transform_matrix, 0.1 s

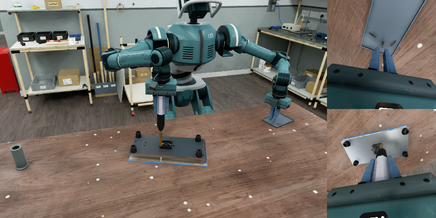R 506 -321 220, 0 0 -100, -35 -94 0, 29. L 417 314 40, 0 1 -100, 92 39 0, 11. Base. Camera 1293 -551 656, -85 26 -47, 29 96 1
right matrix: 0.937 -0.348 0.002 0.506 -0.348 -0.937 -0.004 -0.321 0.003 0.003 -1.000 0.220; gripper: 0.029
left matrix: -0.394 0.919 -0.001 0.417 0.919 0.394 0.009 0.314 0.009 0.003 -1.000 0.040; gripper: 0.011
base: 0.000 0.000 0.000

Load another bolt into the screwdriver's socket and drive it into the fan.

right matrix: 0.938 -0.348 0.002 0.506 -0.348 -0.938 -0.003 -0.321 0.003 0.003 -1.000 0.215; gripper: 0.000
left matrix: -0.394 0.919 -0.005 0.416 0.919 0.394 0.010 0.314 0.011 -0.001 -1.000 0.038
